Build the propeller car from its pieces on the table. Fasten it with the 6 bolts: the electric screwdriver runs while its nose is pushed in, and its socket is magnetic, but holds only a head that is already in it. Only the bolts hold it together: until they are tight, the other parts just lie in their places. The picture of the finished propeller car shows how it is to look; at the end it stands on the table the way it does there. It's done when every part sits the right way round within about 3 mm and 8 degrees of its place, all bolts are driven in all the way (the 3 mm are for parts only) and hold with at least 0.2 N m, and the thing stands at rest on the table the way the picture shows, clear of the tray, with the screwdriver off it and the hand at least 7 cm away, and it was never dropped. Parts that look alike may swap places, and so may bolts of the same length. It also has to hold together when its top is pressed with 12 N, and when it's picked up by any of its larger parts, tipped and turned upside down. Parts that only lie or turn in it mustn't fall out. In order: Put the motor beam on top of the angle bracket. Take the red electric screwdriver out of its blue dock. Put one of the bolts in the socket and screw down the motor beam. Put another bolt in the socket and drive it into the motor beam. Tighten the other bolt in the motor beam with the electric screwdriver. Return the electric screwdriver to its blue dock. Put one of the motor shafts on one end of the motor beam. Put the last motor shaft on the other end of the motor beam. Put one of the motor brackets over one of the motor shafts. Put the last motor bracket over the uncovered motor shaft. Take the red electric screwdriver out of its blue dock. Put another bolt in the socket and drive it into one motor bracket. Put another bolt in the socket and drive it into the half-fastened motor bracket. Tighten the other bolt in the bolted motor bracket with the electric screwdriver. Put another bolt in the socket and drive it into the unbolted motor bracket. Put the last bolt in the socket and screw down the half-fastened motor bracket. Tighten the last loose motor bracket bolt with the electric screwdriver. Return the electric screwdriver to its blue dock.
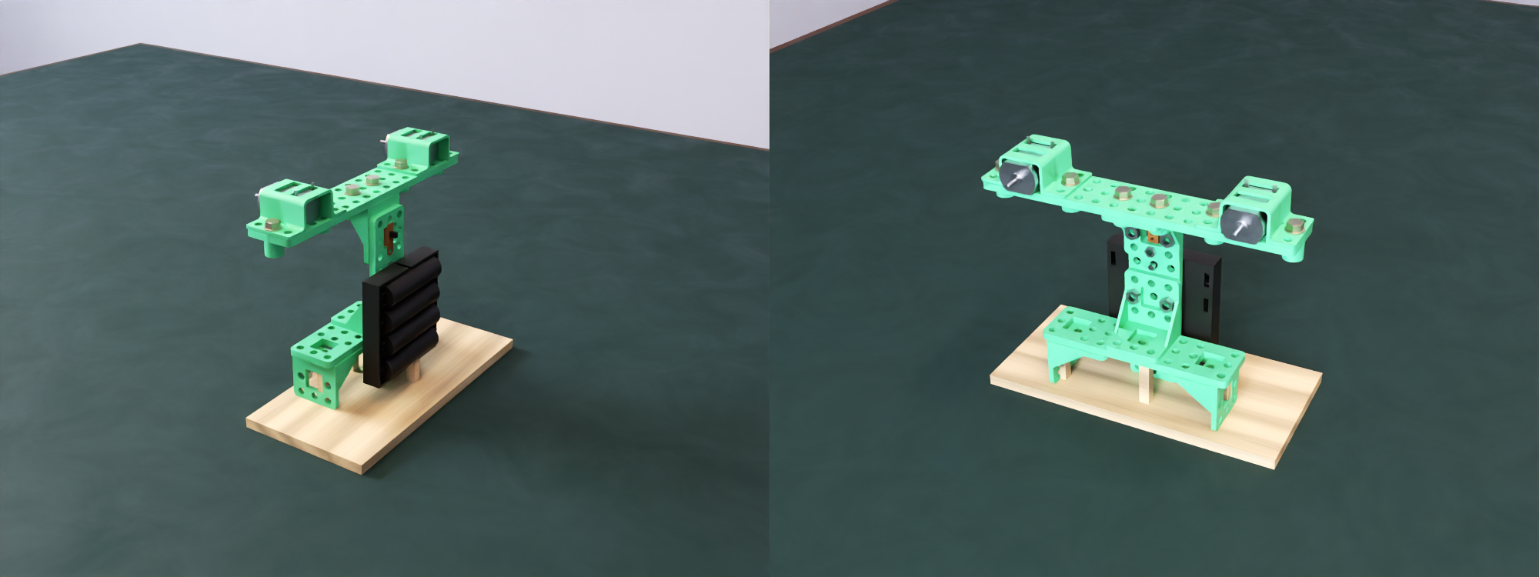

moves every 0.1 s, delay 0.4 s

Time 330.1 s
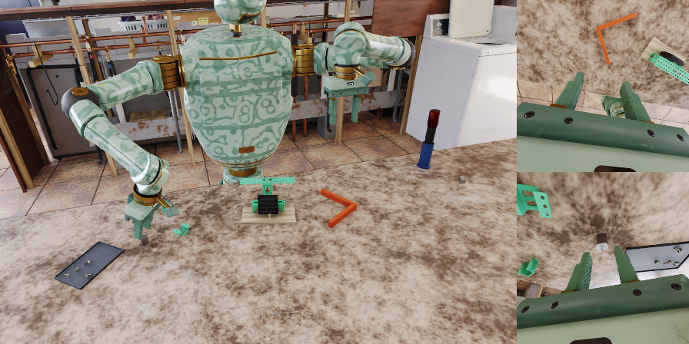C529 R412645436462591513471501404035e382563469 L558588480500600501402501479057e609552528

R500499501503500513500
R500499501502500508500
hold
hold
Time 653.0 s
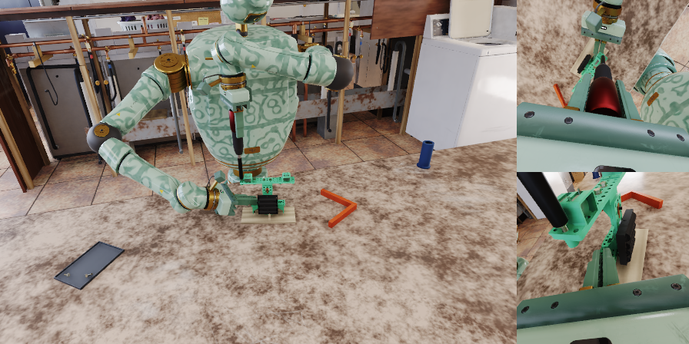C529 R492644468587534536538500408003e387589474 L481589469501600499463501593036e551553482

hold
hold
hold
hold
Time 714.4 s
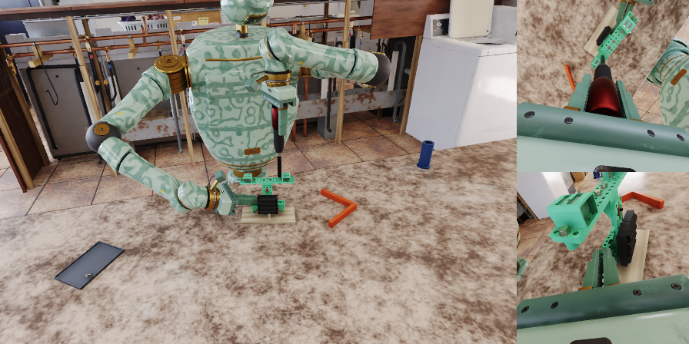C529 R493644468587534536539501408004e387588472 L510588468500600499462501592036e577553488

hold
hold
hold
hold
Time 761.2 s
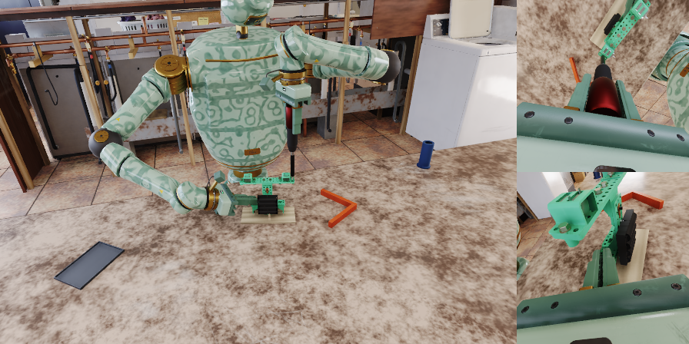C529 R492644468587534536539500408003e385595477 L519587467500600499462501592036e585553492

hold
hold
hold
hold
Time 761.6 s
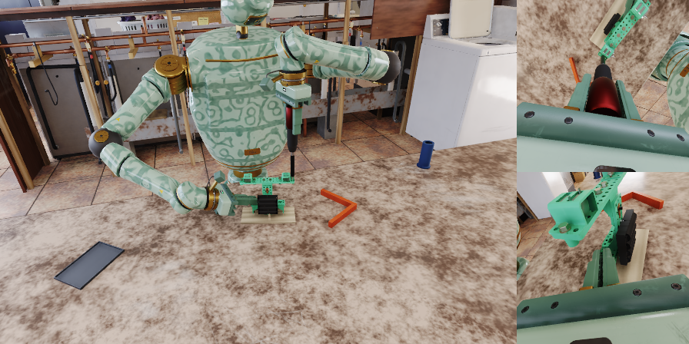C529 R492644468587534536539500408003e385595477 L519587467500600499462501592036e585553493

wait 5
L500500500
hold
L501501501
L501501501
L500501500
L499500500
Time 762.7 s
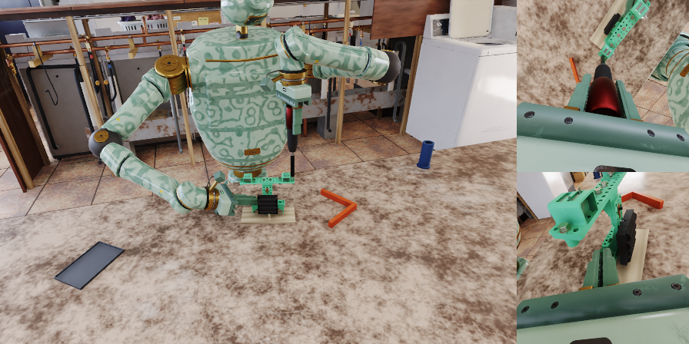C529 R492644468587534536539500408003e385595477 L519588467500600499462501592036e585553493

hold
L500500501
hold
hold
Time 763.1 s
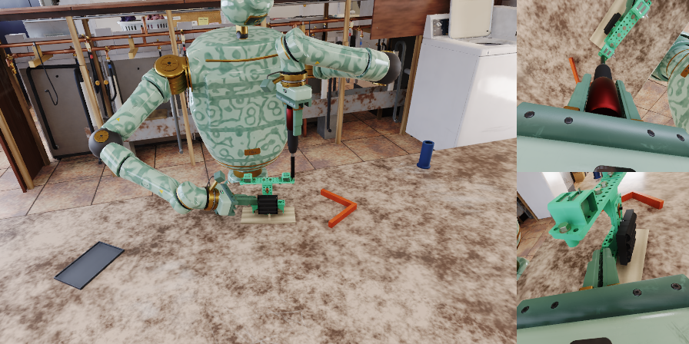C529 R492644468587534536539500408003e385595477 L520588467500600499462501592036e586554493

hold
hold
hold
hold
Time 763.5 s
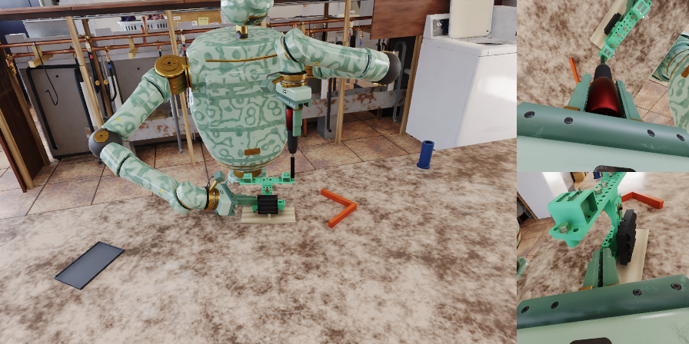C529 R492644468587534536539500408003e385595477 L520589468500600499462501592036e586554493

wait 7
L500502500
L500503501
L500504501
L500504501
hold
hold
L500503500
hold
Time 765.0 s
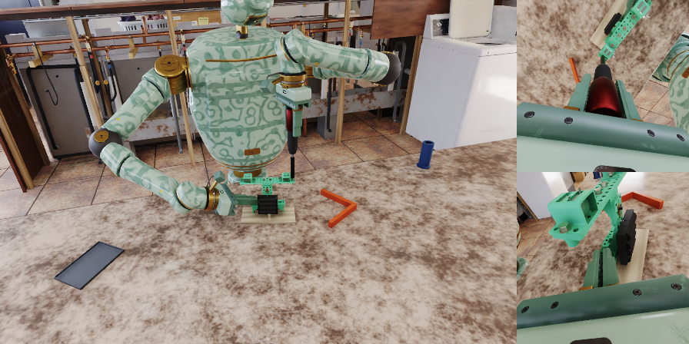C529 R492644468587534536539500408003e385595477 L520589468500600498462502592036e586554493

hold
hold
hold
hold
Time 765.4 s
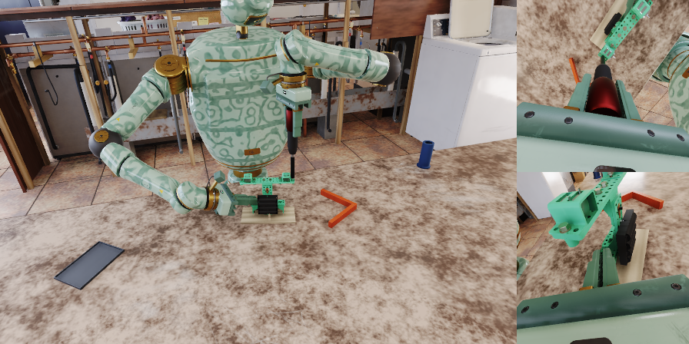C529 R492644468587534536539500408003e385595477 L520589468500600499462502592036e586554493

L500503500
hold
hold
L499503500
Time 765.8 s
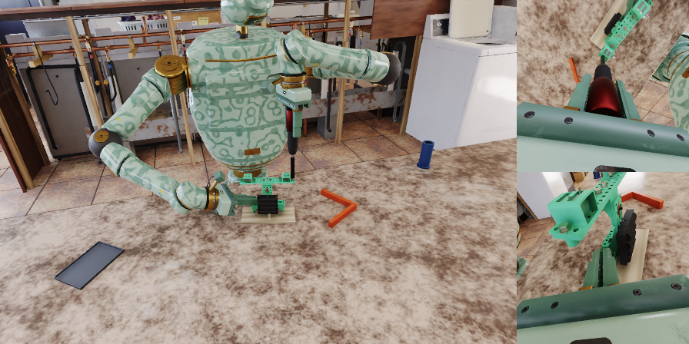C529 R492644468587534536539500408003e385595477 L520590468500600499462501592036e586554493

hold
L499503500
L500503500
hold
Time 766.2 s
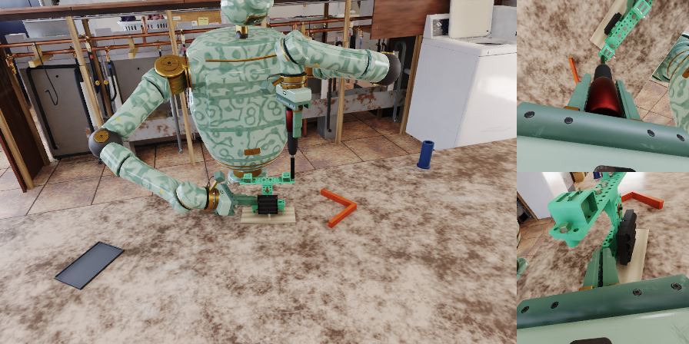C529 R492644468587534536539500408003e385595477 L520590468500600499462501592036e586554493

L500504501
hold
L500503500
hold
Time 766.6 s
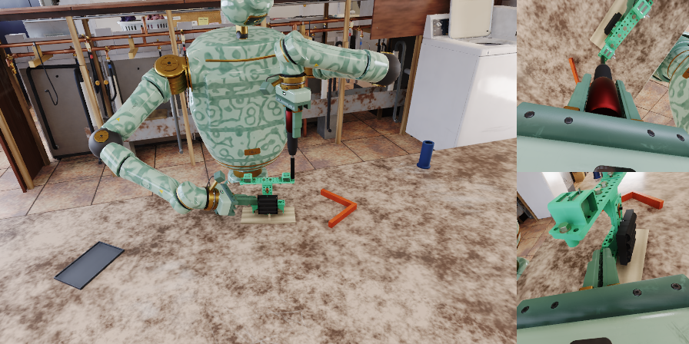C529 R492644468587534536539500408003e385595477 L519590468501600499462501592036e585554493

L500503500
hold
hold
L500503500
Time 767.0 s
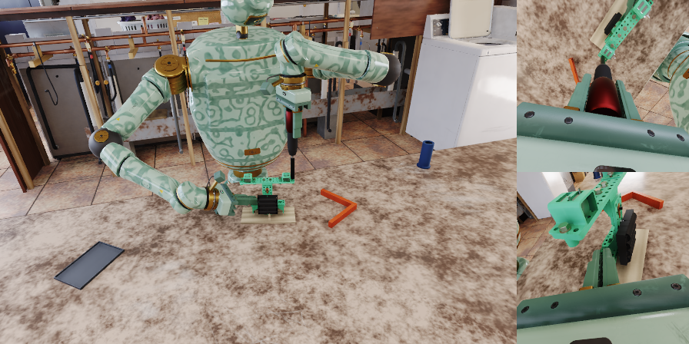C529 R492644468587534536539500408003e385595477 L519590468501600499462501592036e586555493

L500504500
hold
hold
hold
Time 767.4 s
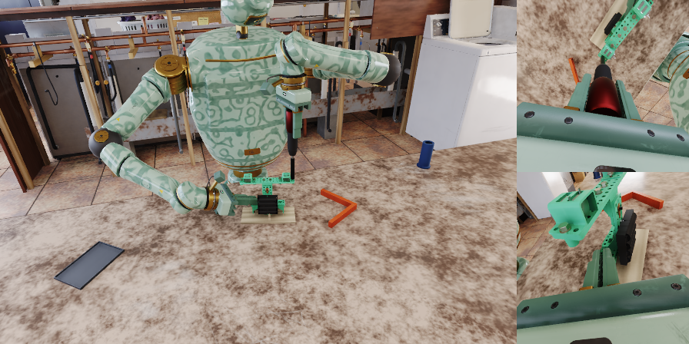C529 R492644468587534536539500408003e385595477 L520590468500600499462501592036e586555493

hold
hold
hold
hold
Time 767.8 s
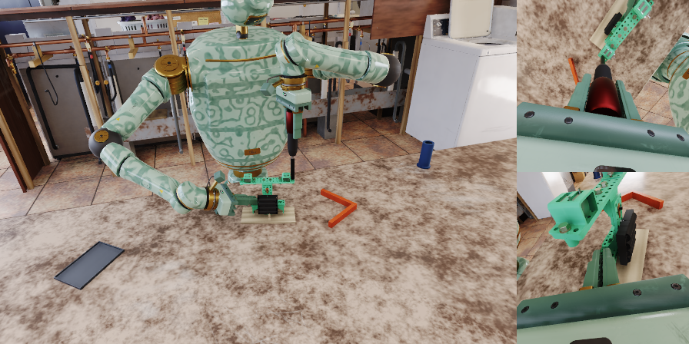C529 R492644468587534536539500408003e385595477 L520591468500600499462501592036e586555493

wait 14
L500502500
L500497500
L500490500
L499485500
L498480500
L492484500
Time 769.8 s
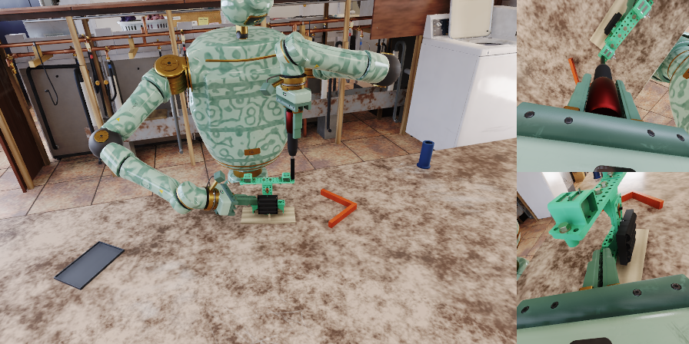C529 R492644468587534536539500408003e385595477 L520590468500600499462501592036e586555493

L484490500
L480496500
L481501500
L488506500e490509494
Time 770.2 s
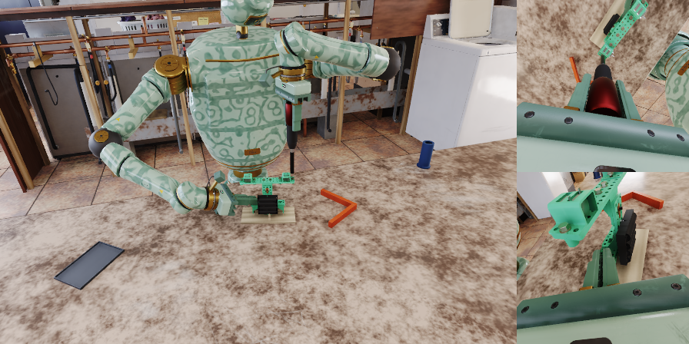C529 R492644468587534536539500408003e385595477 L519584468500600499462501592036e585551493

L495510500
L499509501
hold
hold
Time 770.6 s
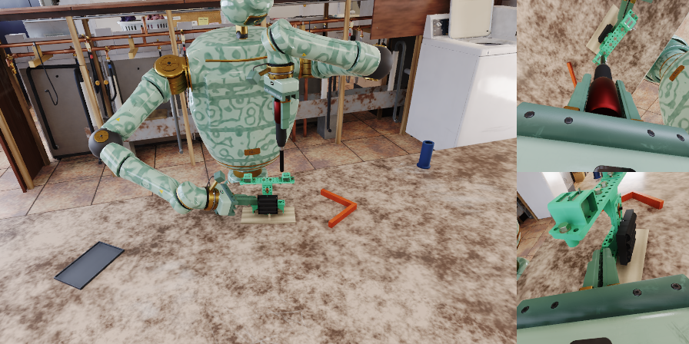C529 R492644468587534536539500408003e385595477 L511584468500600499462501592036e579549489

hold
L500499500
hold
hold
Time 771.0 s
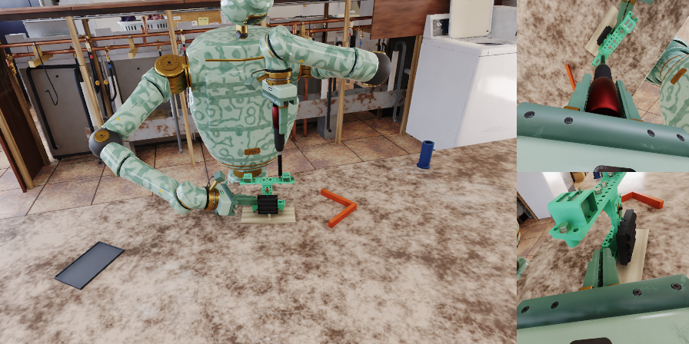C529 R492644468587534536539500408003e385594477 L510587468500600499462501592036e578553489

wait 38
L499500500
L499502501
L499503501
L499503500
L499502500
L500502500
L500503500
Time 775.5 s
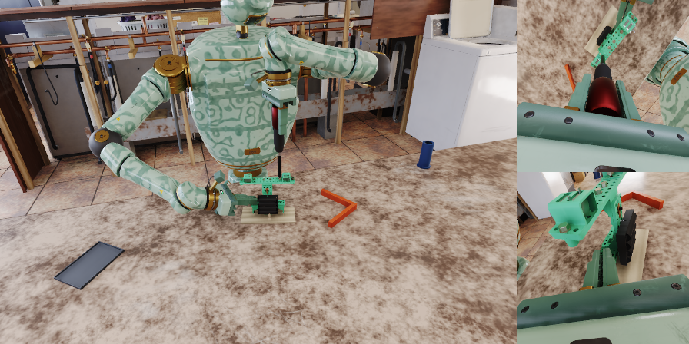C529 R492644468587534536539500408003e385594477 L510588468500600499462501593036e577553488

L500504500
L500504500
L500505500
L500505499
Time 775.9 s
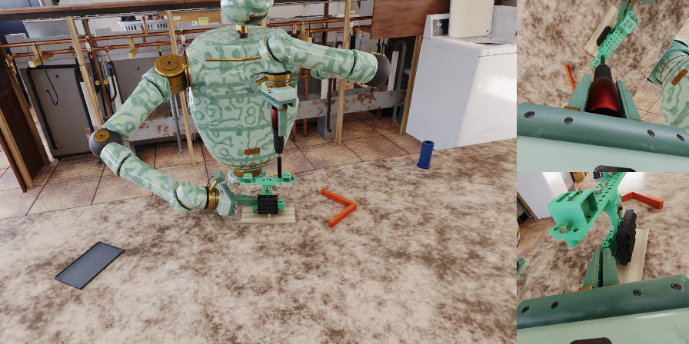C529 R492644468587534536539500408003e385594477 L510588468501600499462501592036e577554488

hold
L500503500
hold
hold
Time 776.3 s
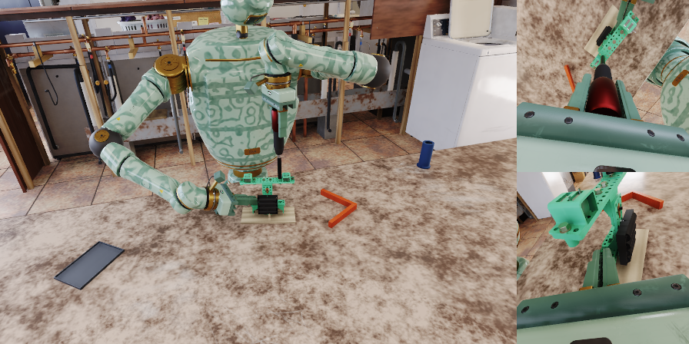C529 R492644468587534536539500408003e385594477 L510590468501600499462501592036e577554488

L500503500
hold
L500503500
L500504500
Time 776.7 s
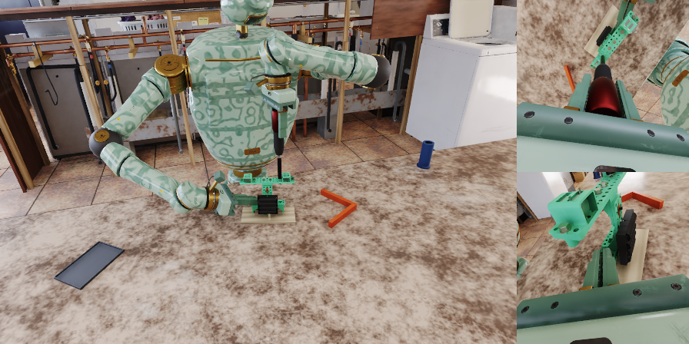C529 R492644468587534536539500408003e385594477 L510590468501600499462501592036e578555488

hold
L500504500
hold
L500504500
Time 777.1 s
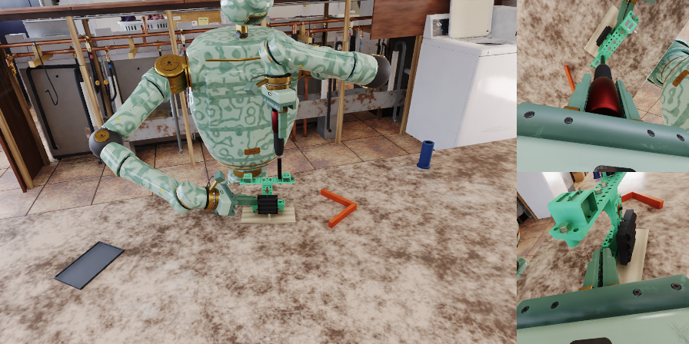C529 R492644468587534536539500408003e385594477 L510590468500600499462501592036e578555488

L500504500
L500504500
L500504500
hold
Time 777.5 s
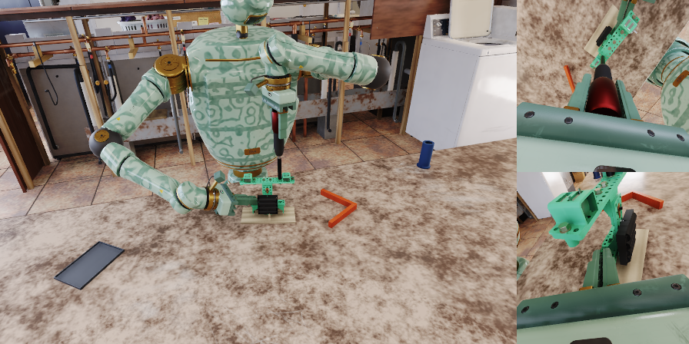C529 R492644468587534536539500408003e385594477 L510590468500600499462501592036e578555488

hold
hold
hold
hold
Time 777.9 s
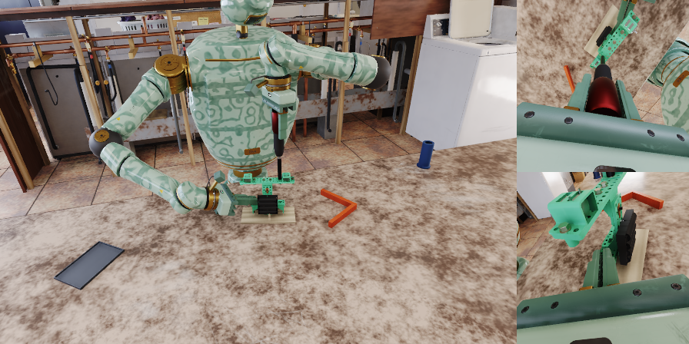C529 R492644468587534536539500408003e385594477 L510591468500600499462501592036e578555488

hold
hold
hold
hold
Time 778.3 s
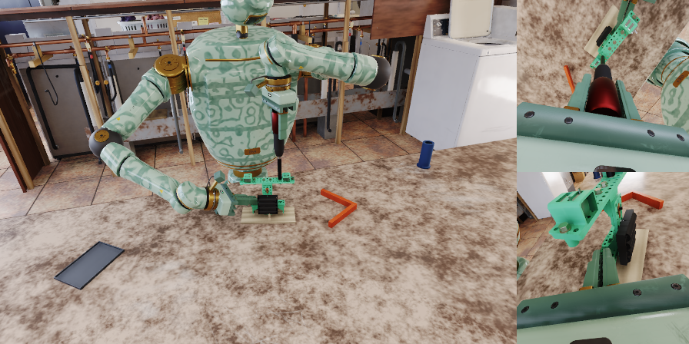C529 R492644468587534536539500408003e385594477 L510591468500600499462501592036e578555488

hold
hold
hold
hold
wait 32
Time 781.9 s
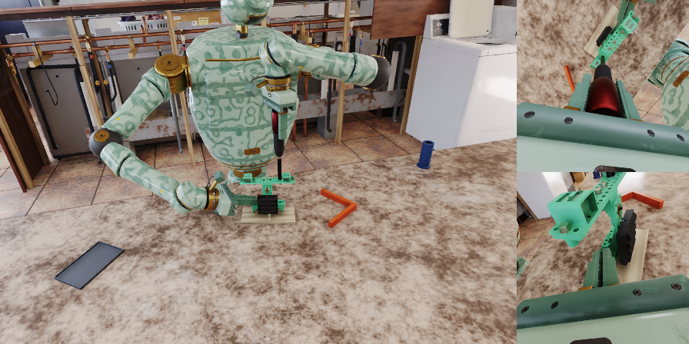C529 R492644468587534536539500408003e385594477 L510591468500600499462501592036e578555488

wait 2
L500502500
L500501500
L500500500
L500499500
L500497501
L500495501
L500493500
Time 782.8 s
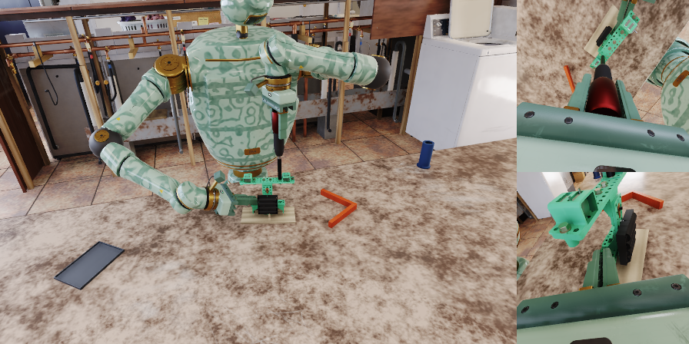C529 R492644468587534536539500408003e385594477 L510590468500600499462501592036e578555488

L500491500
hold
hold
L500499500
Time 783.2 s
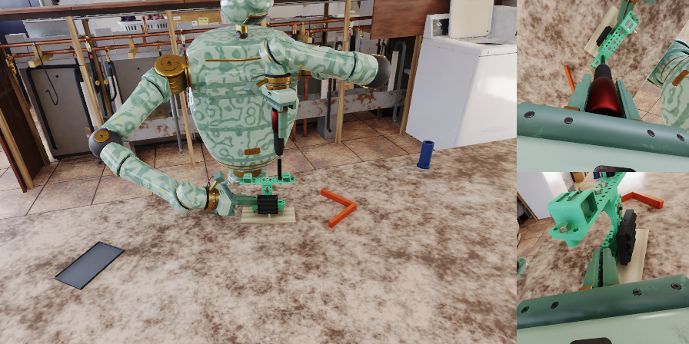C529 R492644468587534536539500408003e385595477 L510590468500600499462501592036e578554488

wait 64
R498502500 L500496500
R494496498 L500489500
R488489495499500502500 L500483501
R482483493498500504500 L502481503
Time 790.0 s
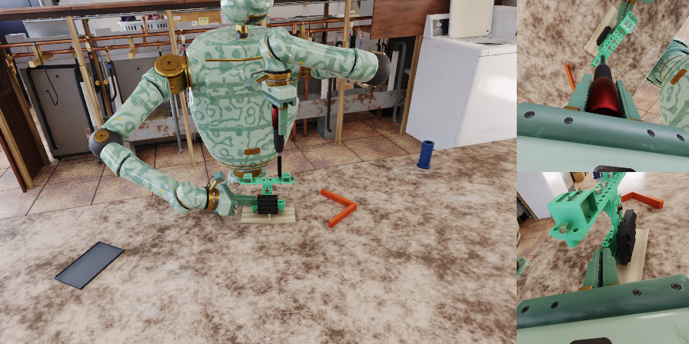C529 R492644468587534536539500408003e385594477 L510588468500600499462501592036e578553488

R477479493497500508500 L510482506
R470474493495500512500 L522486510
R464469492494500515500e476453504 L532489515
R460466492493500517500 L539492519
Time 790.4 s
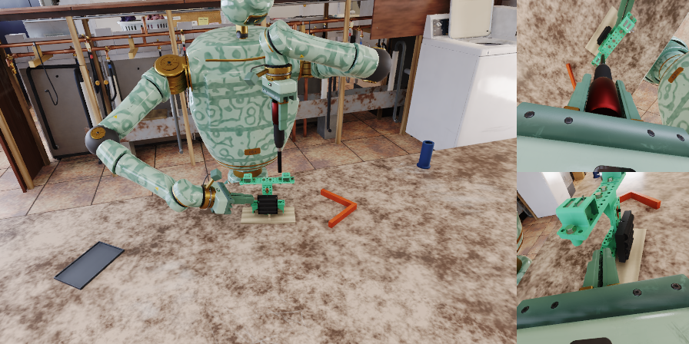C529 R489641466586536536538500408003e383592477 L510583468500600499462501592036e577550489

R458465493493499518500 L544494522e538503528
R457465493493499519500 L546496523
R458467493493500518537 L546498523
R464473494494500515500 L546499523
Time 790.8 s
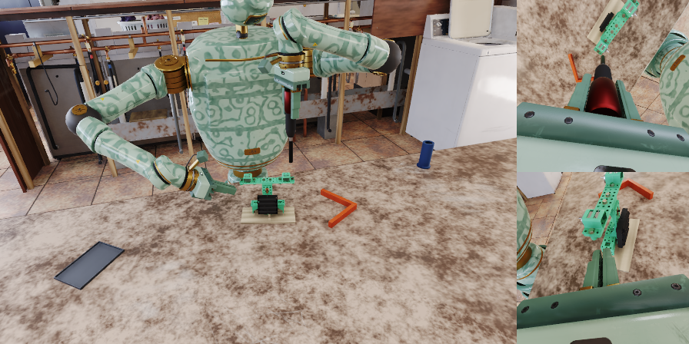C529 R475630463578554532538500407003e374577479 L521577472500600499462501592036e585546493

R472480494496499512500 L546498521
R481490496497499509500 L546498521
R488498497498500505500 L545499522
L545500522
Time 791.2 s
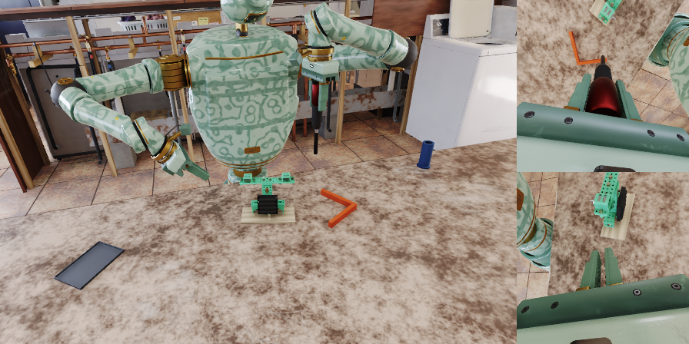C529 R457615459561575524537500407024e365560486 L540577482500600499462501592036e602548507

R498500500500499501500 L545501521
L545501520
L546502520
L545502521
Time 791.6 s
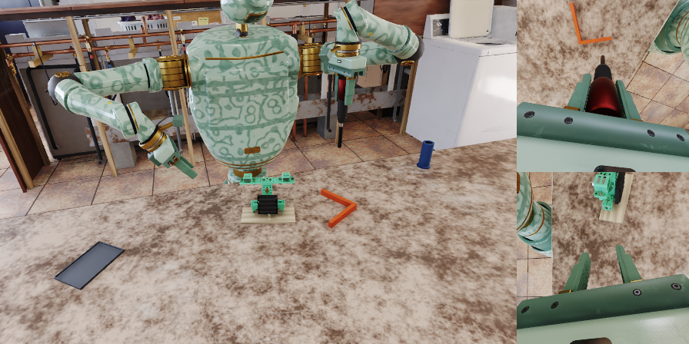C529 R449612458553582521538500407040e362557490 L560576491500600499462501593036e615548527

L544503522
L544503522
L545503522
L545503521e496515533
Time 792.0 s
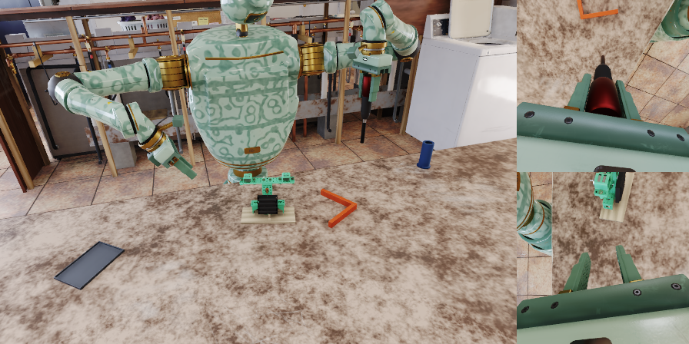C529 R449612458552582522538500408040e362557489 L580577499500600499462500592036e622550550

L544504521
L544505521
R500499501 L545506522e492499530
L544507522e491493529
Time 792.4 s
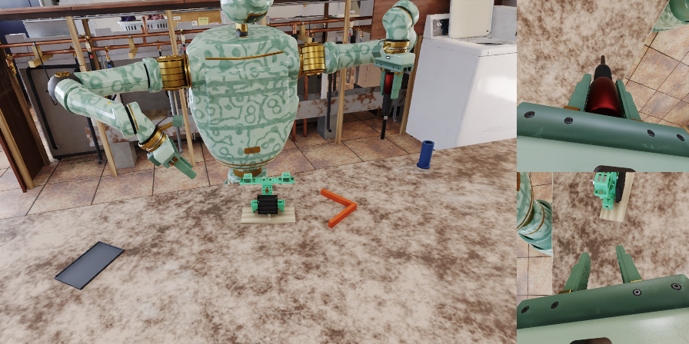C529 R449612458552582522538500408040e362557489 L599579509500600500462500592036e622555569

Re500501499 L544507522e491489525
L544508521e491488521
L544508519
L543508520
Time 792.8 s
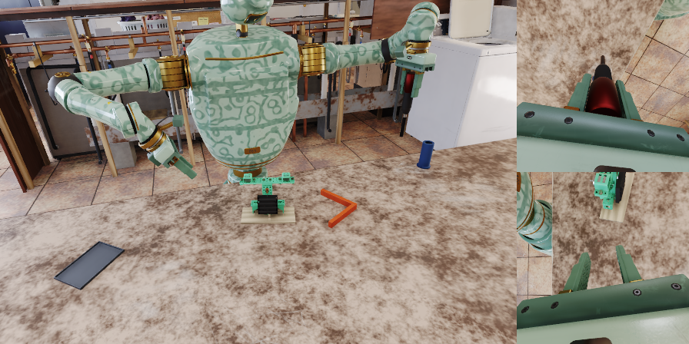C529 R449612458552582522538500408040e362557489 L618582518500600500462500592036e620558582

L539511519
L531513515
L521515510
L510519505
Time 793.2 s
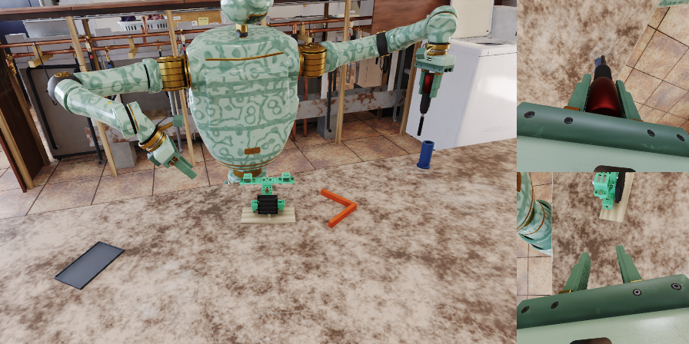C529 R449612458552582522538500408040e362557489 L637586526500600500462500593036e616554591

L503524502
L500530501
L499534500
L498535501
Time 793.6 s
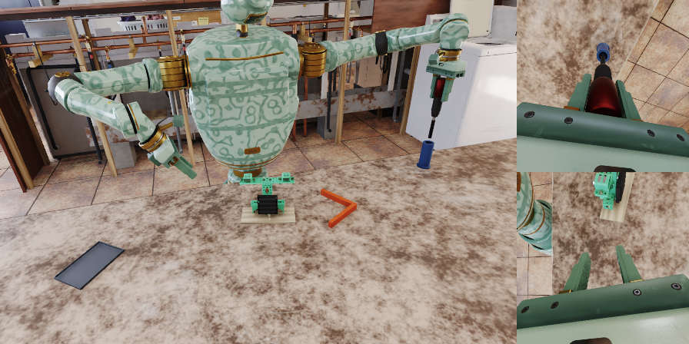C529 R449612458552582522538500408040e362557489 L649592532500600500462500592036e615553593

L498531501e499509503
L499525501
L500517501
L500510501
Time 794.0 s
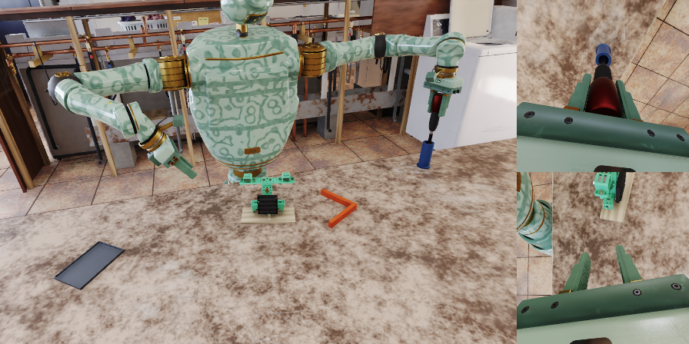C529 R449612458552582522538500408040e362557489 L649606532500600501462500593036e615556594

L499504500
L500503500
L500502501
L500501501
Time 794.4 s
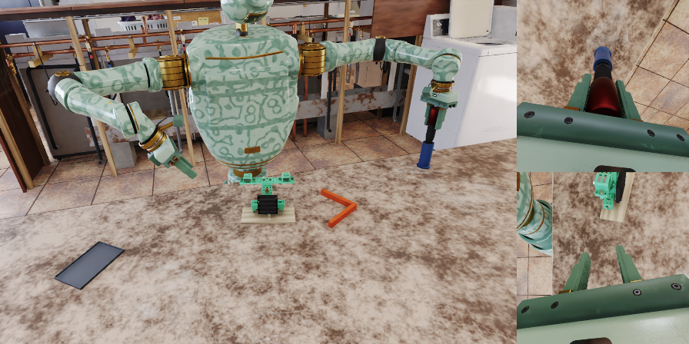C529 R449612458552582522538500408040e362556489 L649617532500600501462500593036e614559595

L500501501
hold
hold
hold
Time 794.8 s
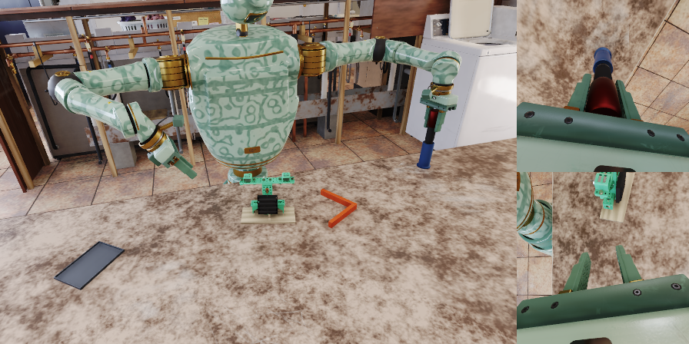C529 R449612458552582522538500408040e362556489 L649619532500600500462500593036e614559595

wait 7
L501500501500500500520
hold
L500500500
L499500500
hold
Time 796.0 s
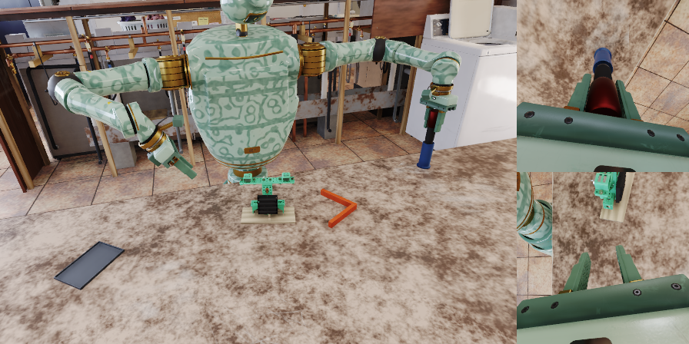C529 R449612458552582522538500408040e362556489 L649619532500600500462500593042e614559595

hold
L500499500
L500493500
L500485500
